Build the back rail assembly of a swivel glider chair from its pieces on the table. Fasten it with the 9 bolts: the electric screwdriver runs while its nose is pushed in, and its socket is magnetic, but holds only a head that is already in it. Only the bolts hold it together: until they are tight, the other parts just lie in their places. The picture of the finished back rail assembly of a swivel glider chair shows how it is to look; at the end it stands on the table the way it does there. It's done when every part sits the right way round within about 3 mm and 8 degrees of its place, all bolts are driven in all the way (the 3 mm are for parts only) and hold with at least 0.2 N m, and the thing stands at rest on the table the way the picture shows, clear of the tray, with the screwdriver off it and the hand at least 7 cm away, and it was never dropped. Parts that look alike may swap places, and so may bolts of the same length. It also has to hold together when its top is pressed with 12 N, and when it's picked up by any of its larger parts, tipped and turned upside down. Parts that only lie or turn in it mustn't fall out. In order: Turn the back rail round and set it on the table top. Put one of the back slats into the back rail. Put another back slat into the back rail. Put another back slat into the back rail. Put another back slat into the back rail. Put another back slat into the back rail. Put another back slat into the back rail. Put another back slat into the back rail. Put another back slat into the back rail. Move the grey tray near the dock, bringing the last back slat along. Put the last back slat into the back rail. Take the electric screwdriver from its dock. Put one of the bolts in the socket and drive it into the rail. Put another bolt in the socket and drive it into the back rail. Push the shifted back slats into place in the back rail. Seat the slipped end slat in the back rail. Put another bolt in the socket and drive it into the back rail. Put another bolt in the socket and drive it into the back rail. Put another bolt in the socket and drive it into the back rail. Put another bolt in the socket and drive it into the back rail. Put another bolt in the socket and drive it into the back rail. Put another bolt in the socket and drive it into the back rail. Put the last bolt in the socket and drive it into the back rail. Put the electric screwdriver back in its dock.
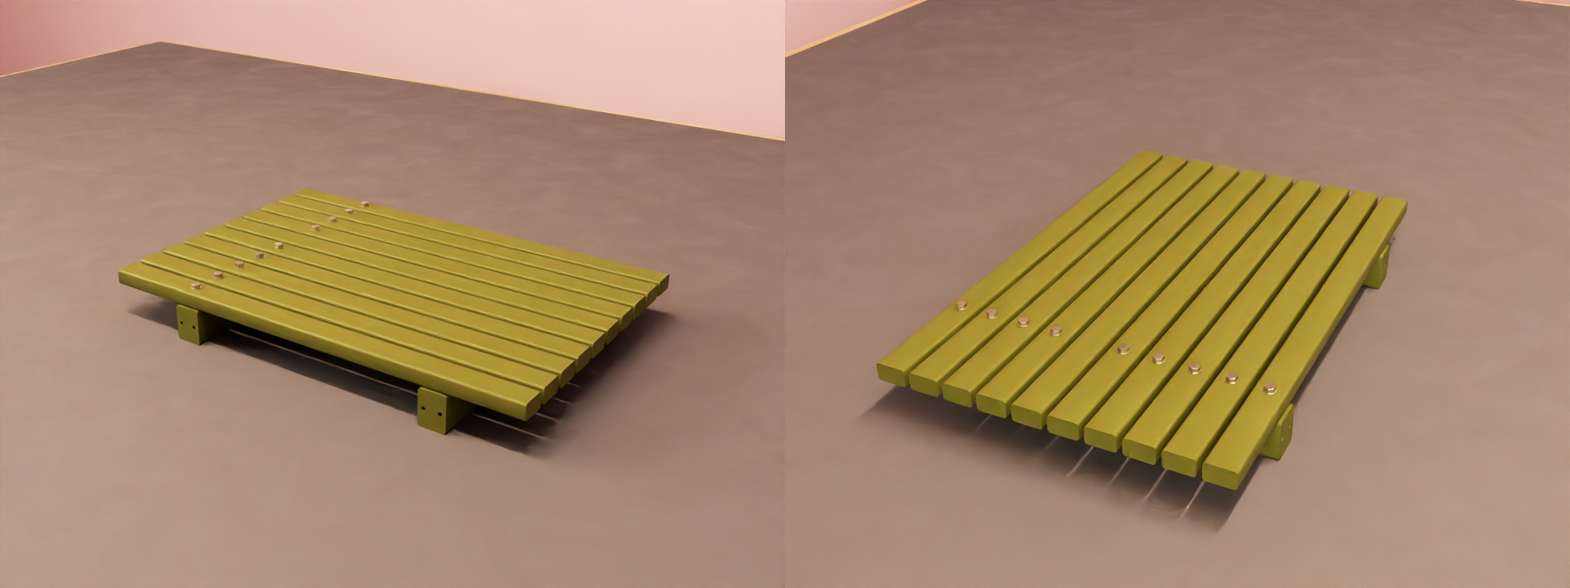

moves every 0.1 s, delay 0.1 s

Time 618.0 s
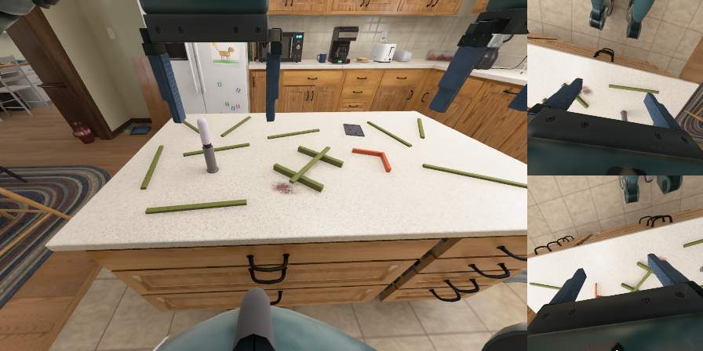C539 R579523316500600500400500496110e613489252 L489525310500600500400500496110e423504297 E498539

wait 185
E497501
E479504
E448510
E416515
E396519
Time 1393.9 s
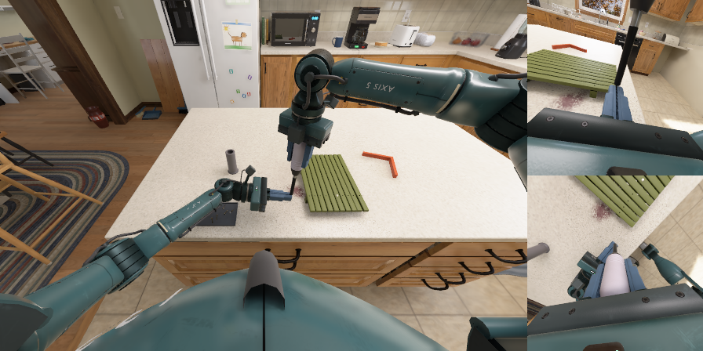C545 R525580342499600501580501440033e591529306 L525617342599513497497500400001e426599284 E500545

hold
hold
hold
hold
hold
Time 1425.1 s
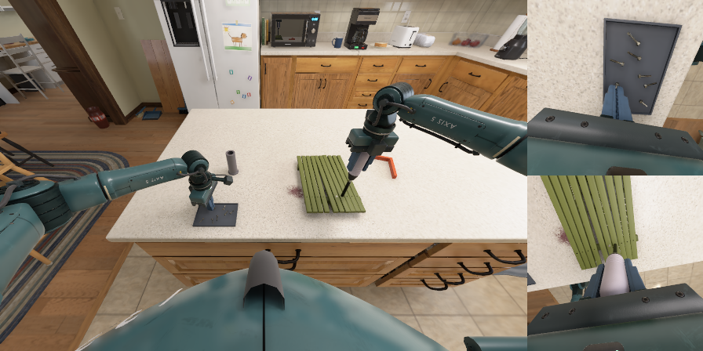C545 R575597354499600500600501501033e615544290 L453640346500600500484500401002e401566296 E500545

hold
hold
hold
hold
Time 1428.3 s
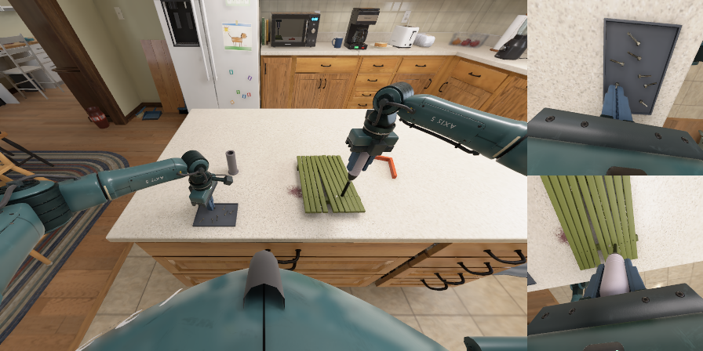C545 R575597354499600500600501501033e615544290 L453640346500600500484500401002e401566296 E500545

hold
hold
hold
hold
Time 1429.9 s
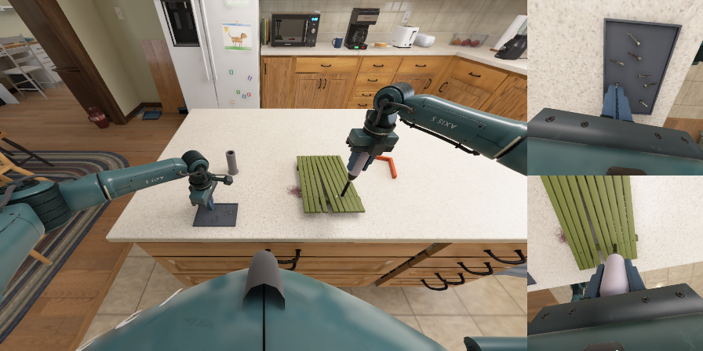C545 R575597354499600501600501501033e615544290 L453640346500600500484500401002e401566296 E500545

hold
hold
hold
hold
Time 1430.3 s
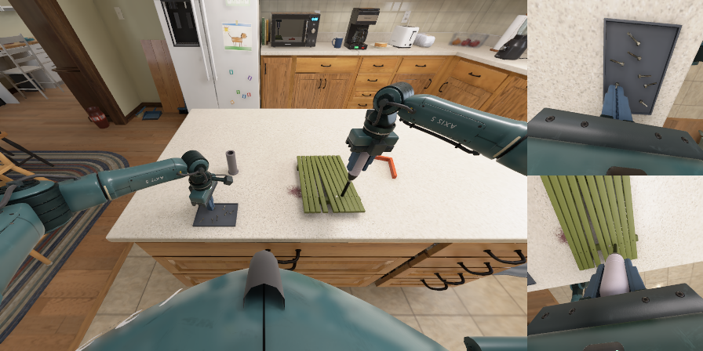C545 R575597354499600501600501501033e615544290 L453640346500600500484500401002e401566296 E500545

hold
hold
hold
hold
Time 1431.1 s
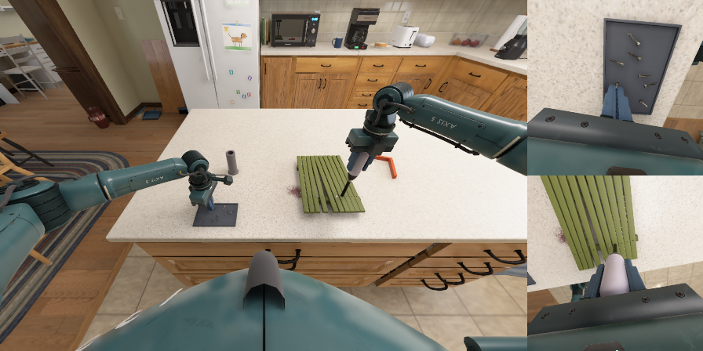C545 R575597354499600501600501501033e615544290 L453640346500600500484500401002e401566296 E500545

hold
hold
hold
hold
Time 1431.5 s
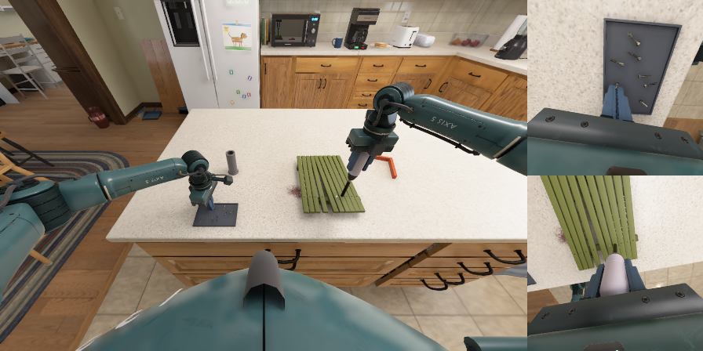C545 R575597354499600501600501501033e615544290 L453640346500600500484500401002e401566296 E500545

hold
hold
hold
hold
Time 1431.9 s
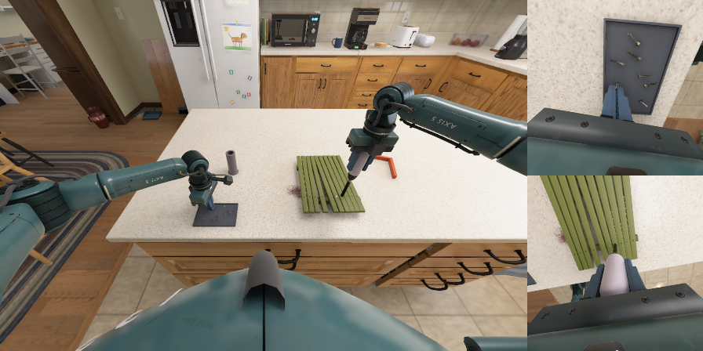C545 R575597354499600501600501501033e615544290 L453640346500600500484500401002e401566296 E500545

R500503500
R501502500
hold
R501501501
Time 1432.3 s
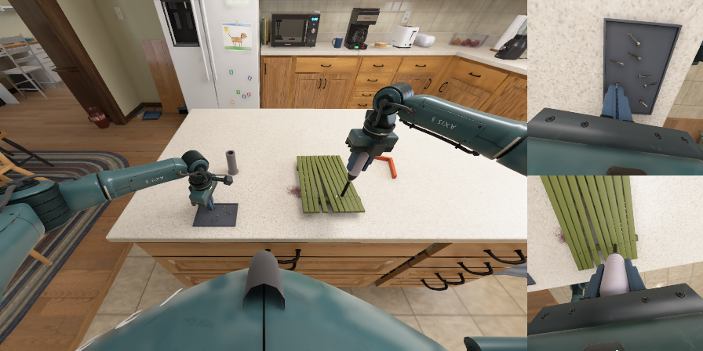C545 R575597354499600501600501501033e615545290 L453640346500600500484500401002e401566296 E500545

hold
hold
hold
hold
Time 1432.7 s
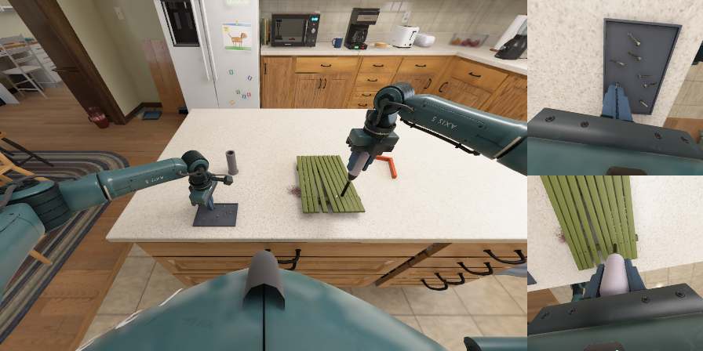C545 R575597354498600501600502501033e615545290 L453640346500600500484500401002e401566296 E500545

hold
hold
hold
hold
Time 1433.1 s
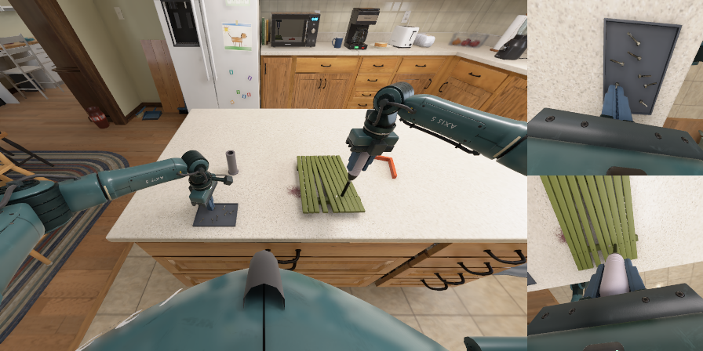C545 R575597354499600501600501500033e615544290 L453640346500600500484500401002e401566296 E500545

hold
hold
hold
hold
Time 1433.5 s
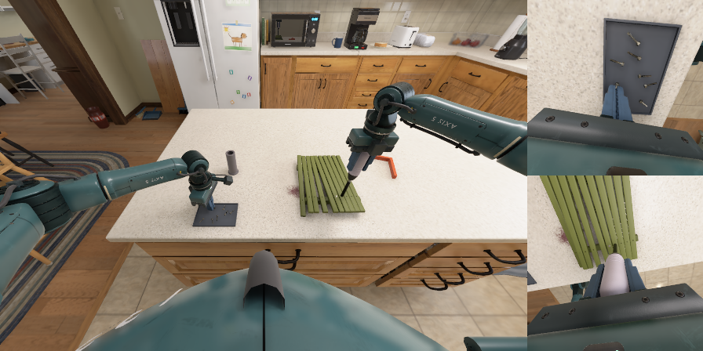C545 R575597354498600501600502500033e615545290 L453640346500600500484500401002e401566296 E500545

hold
hold
hold
hold
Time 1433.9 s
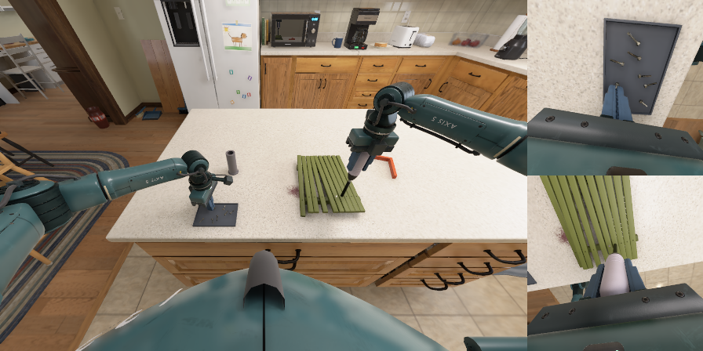C545 R575597354499600501600501501033e615544290 L453640346500600500484500401002e401566296 E500545

hold
hold
hold
hold
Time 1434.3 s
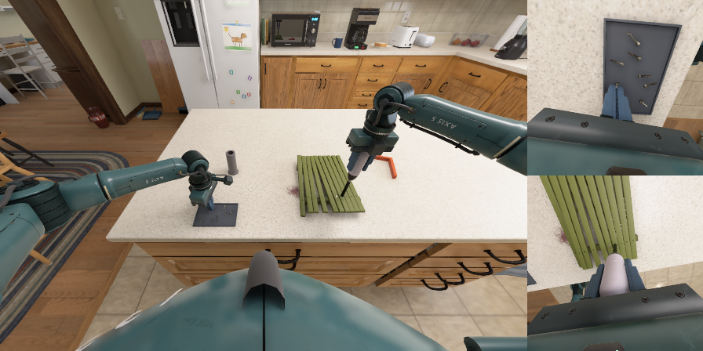C545 R575597354499600501600501500033e615544290 L453640346500600500484500401002e401566296 E500545

hold
hold
hold
hold
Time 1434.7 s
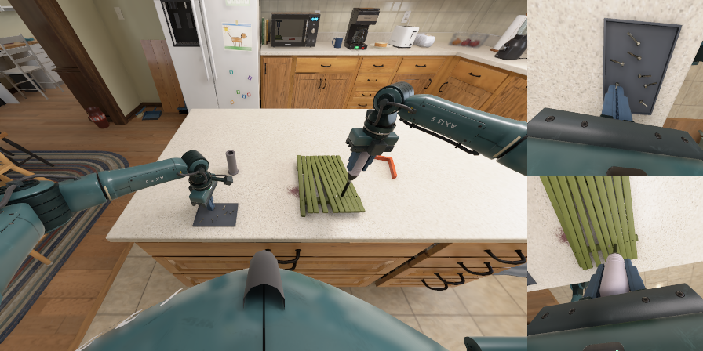C545 R575597354499600501600501501033e615545290 L453640346500600500484500401002e401566296 E500545

hold
hold
hold
hold
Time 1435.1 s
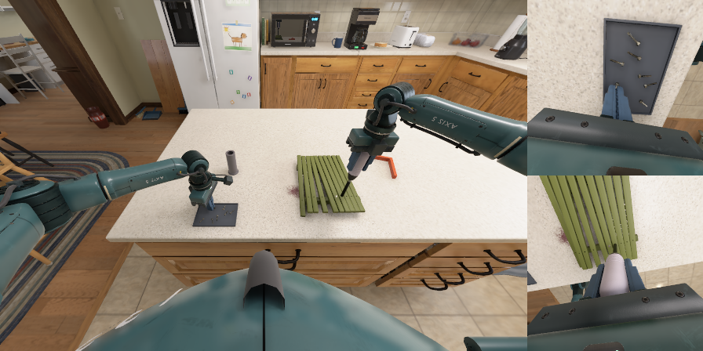C545 R575597354498600501600502501033e615545290 L453640346500600500484500401002e401566296 E500545

hold
hold
hold
hold
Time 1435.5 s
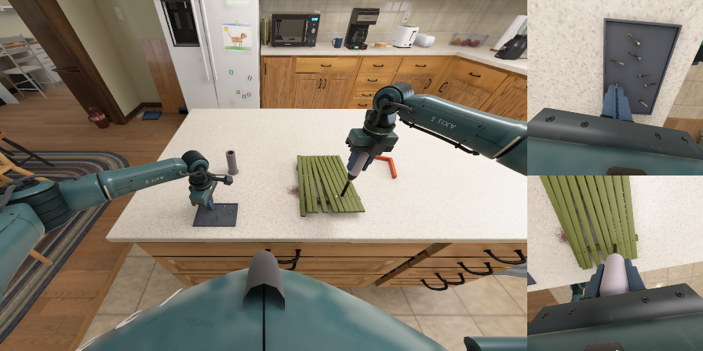C545 R575597354499600501600501501033e615544290 L453640346500600500484500401002e401566296 E500545

hold
hold
hold
hold
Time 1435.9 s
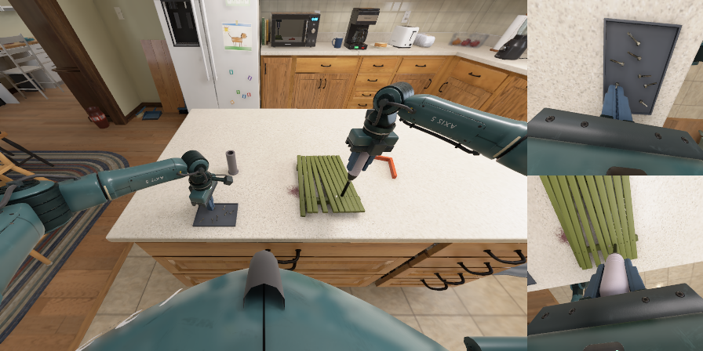C545 R574597354499600501600501501033e615544290 L453640346500600500484500401002e401566296 E500545

R501503500
R501502500
hold
hold
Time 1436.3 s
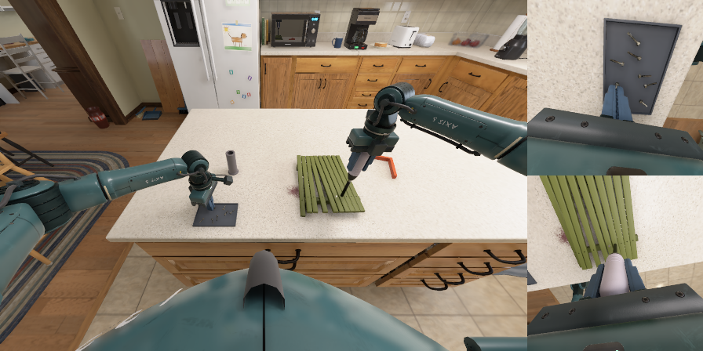C545 R575597354498600501600502501033e615545290 L453640346500600500484500401002e401566296 E500545

R501501501
R501498501
R501497500
R500495500
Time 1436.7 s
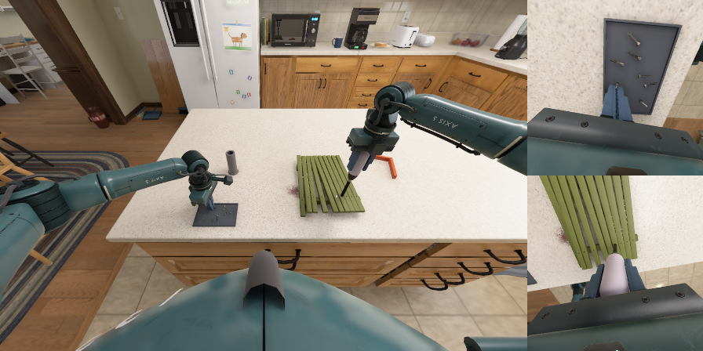C545 R575596354499600501600501501033e615544290 L453640346500600500484500401002e401566296 E500545

R500495500
hold
hold
hold
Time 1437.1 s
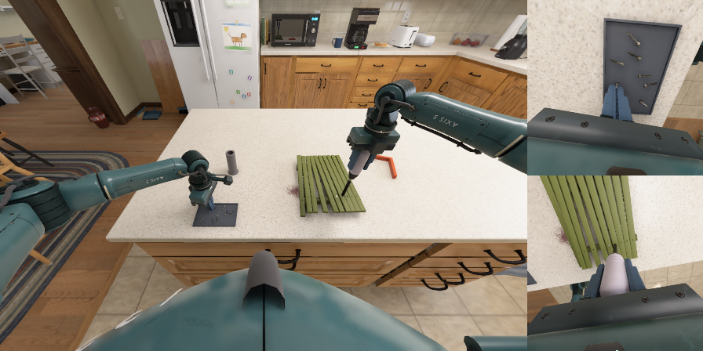C545 R575595354499600501600501501033e615544290 L453640346500600500484500401002e401566296 E500545

hold
hold
hold
hold
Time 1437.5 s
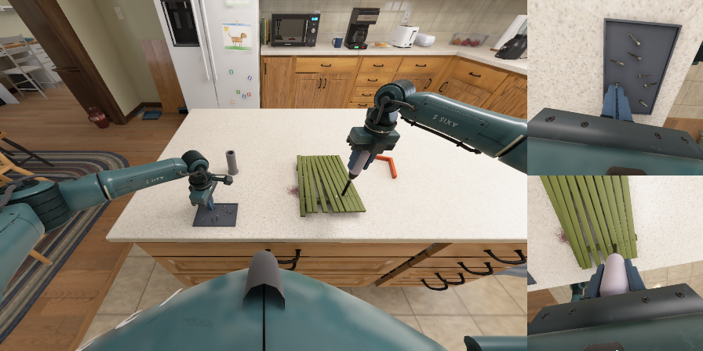C545 R575595354499600501600501501033e615544290 L453640346500600500484500401002e401566296 E500545

hold
hold
hold
hold
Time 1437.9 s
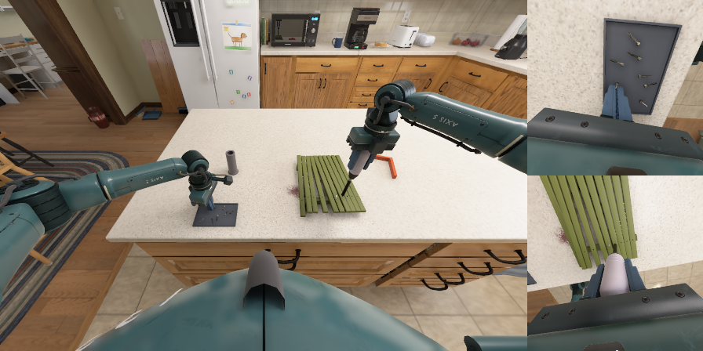C545 R575595354499600501600501501033e615544290 L453640346500600500484500401002e401566296 E500545

hold
hold
hold
hold
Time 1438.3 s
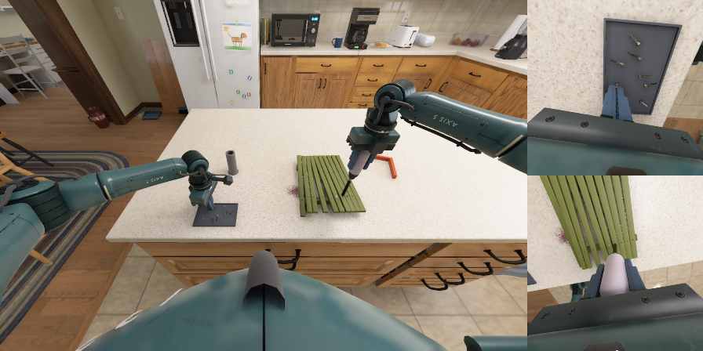C545 R575595354499600501600501501033e615544290 L453640346500600500484500401002e401566296 E500545

hold
hold
hold
hold
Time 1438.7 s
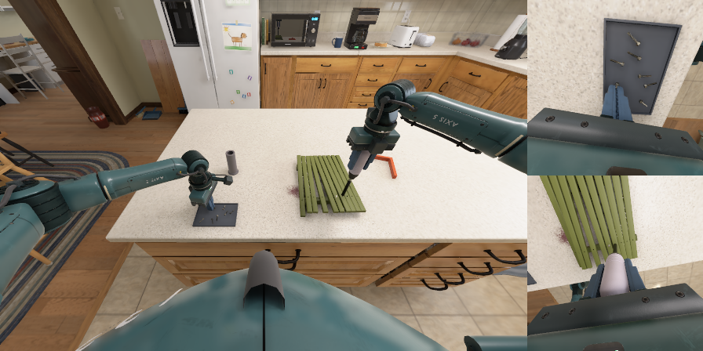C545 R575595354499600501600501501033e615544290 L453640346500600500484500401002e401566296 E500545

hold
hold
hold
hold
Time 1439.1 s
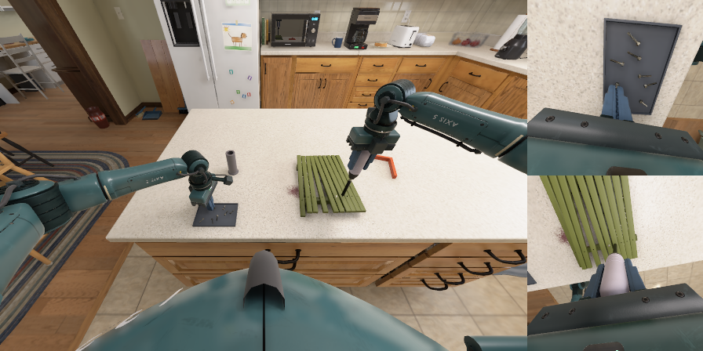C545 R575595354499600501600501501033e615544290 L453640346500600500484500401002e401566296 E500545

hold
hold
hold
hold
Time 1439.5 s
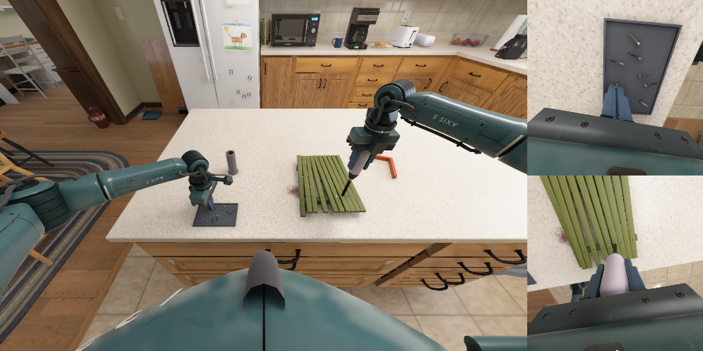C545 R575595354499600501600501501033e615544290 L453640346500600500484500401002e401566296 E500545

hold
hold
hold
hold
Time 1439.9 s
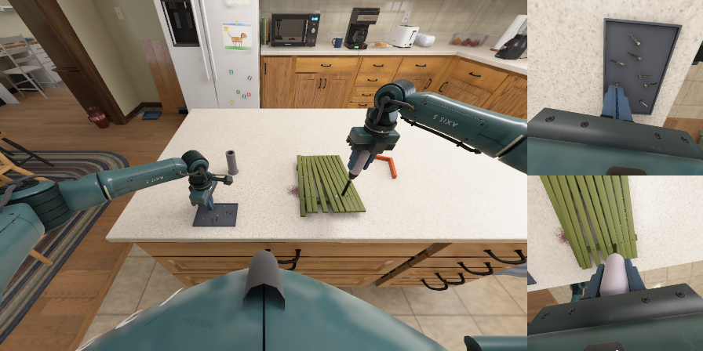C545 R575595354499600501600501501033e615544290 L453640346500600500484500401002e401566296 E500545

hold
hold
hold
hold
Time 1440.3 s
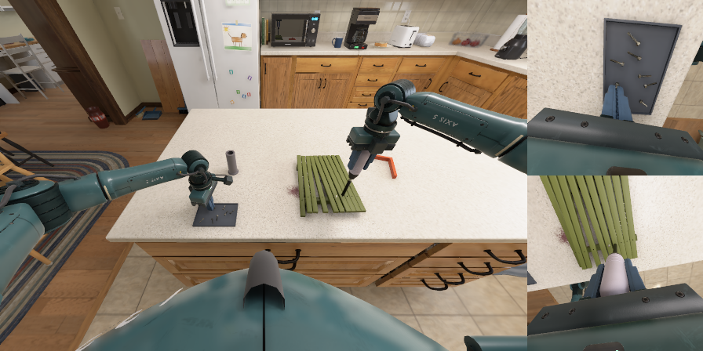C545 R575595354499600501600501501033e615544290 L453640346500600500484500401002e401566296 E500545

hold
hold
hold
hold
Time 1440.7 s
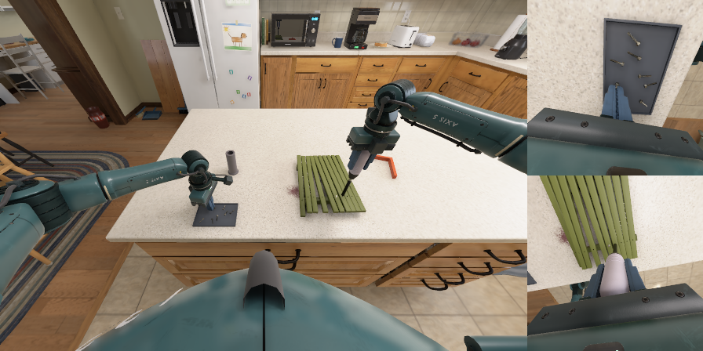C545 R575595354499600501600501501033e615544290 L453640346500600500484500401002e401566296 E500545

hold
hold
hold
hold
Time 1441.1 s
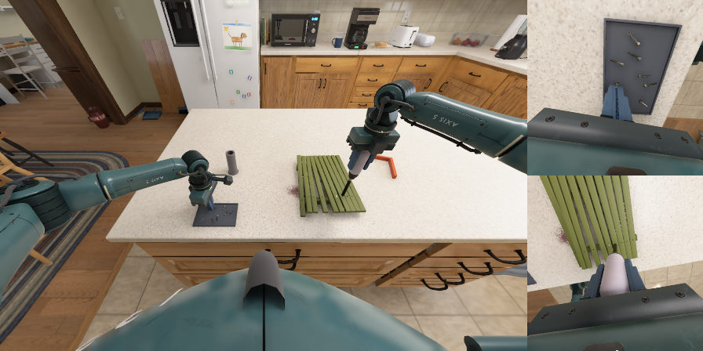C545 R575595354499600501600501501033e615544290 L453640346500600500484500401002e401566296 E500545

hold
hold
hold
hold
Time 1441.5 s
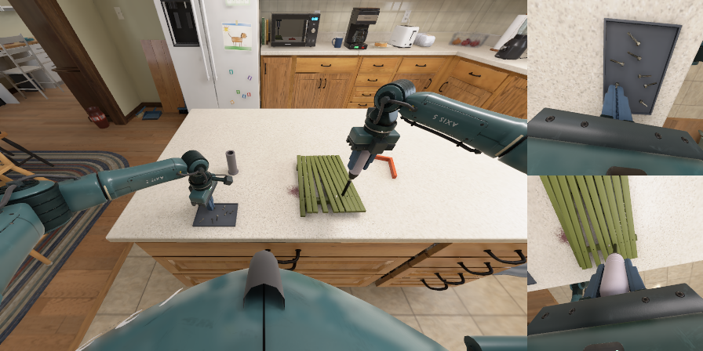C545 R575595354499600501600501501033e615544290 L453640346500600500484500401002e401566296 E500545

R500498500
R500495500
R500492500
R500490500
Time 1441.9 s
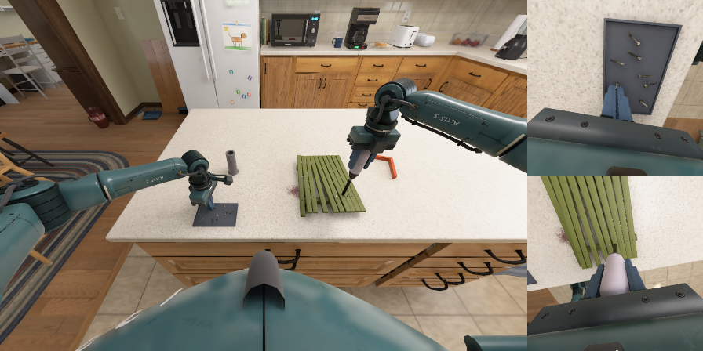C545 R575594354499600501600501501033e615543290 L453640346500600500484500401002e401566296 E500545

R500489501
R500489501
R500489501
R500492500
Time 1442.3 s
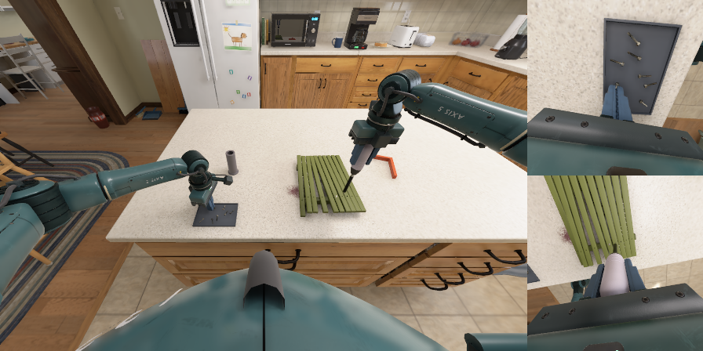C545 R575589354499600501600501501033e615542290 L453640346500600500484500401002e401566296 E500545

hold
hold
hold
hold
hold
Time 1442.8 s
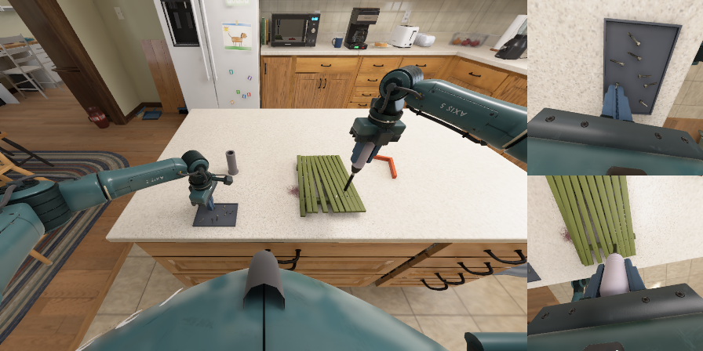C545 R575589354499600501600501501033e615542290 L453640346500600500484500401002e401566296 E500545

hold
hold
hold
hold
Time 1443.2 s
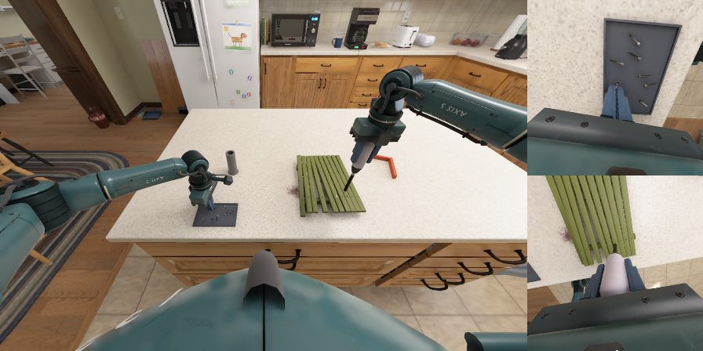C545 R575589354499600501600501501033e615542290 L453640346500600500484500401002e401566296 E500545

hold
hold
hold
hold
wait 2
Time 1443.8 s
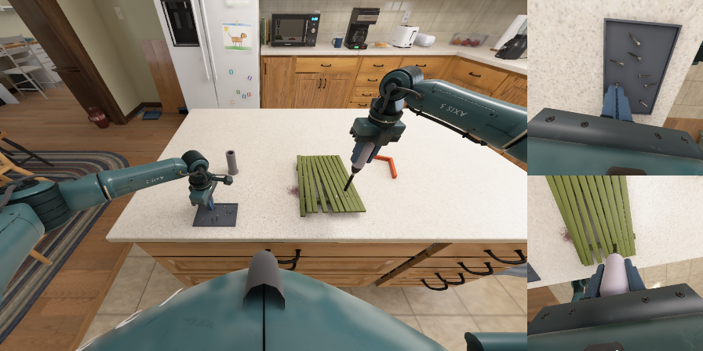C545 R575589354499600501600501501033e615542290 L453640346500600500484500401002e401566296 E500545

hold
hold
hold
hold
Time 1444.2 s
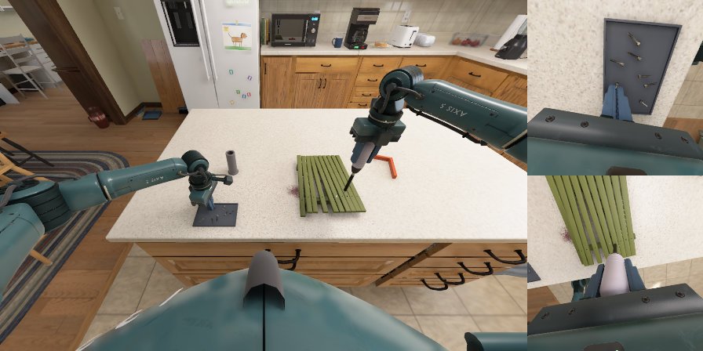C545 R575589354499600501600501501033e615542290 L453640346500600500484500401002e401566296 E500545

hold
hold
hold
hold
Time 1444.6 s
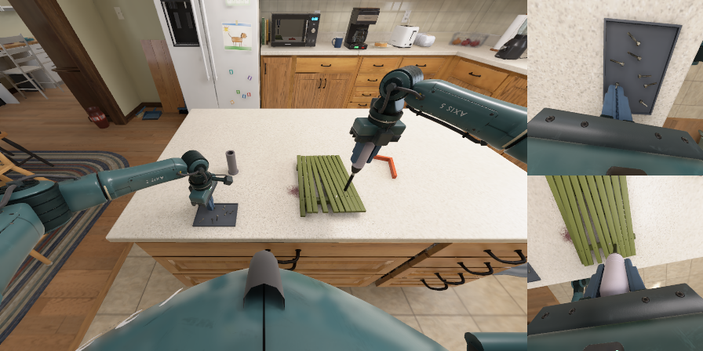C545 R575589354499600501600501501033e615542290 L453640346500600500484500401002e401566296 E500545

hold
hold
hold
hold
